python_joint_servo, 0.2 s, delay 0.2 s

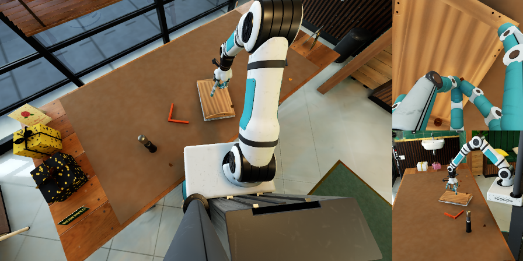R joints 4 40 100 0 40 113, 606 -38 86, -1 0 -100, -45 -89 1, 1, tips 0 -6 143, 89 -29 145, 7 7 144, -6 7 145, -89 -29 145. Torso joints 675. Base. Camera 0 181 836, 38 -4 -93, -10 -100 0
arm.servo_j([0.069, 0.706, 1.745, -0.007, 0.690, 1.976])
arm.gripper.move(0.001)
arm.move_thumb(0.000, -0.006, 0.143)
arm.move_index(0.089, -0.029, 0.145)
arm.move_middle(0.007, 0.007, 0.144)
arm.move_ring(-0.006, 0.007, 0.145)
arm.move_little(-0.089, -0.029, 0.145)
torso.move(0.675)
base.move(0.000, 0.000, 0.000)

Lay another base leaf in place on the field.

arm.servo_j([-0.082, 0.755, 1.656, -0.006, 0.734, 1.765])
arm.gripper.move(0.000)
arm.move_thumb(0.000, -0.003, 0.142)
arm.move_middle(0.003, 0.004, 0.142)
arm.move_ring(-0.003, 0.004, 0.142)
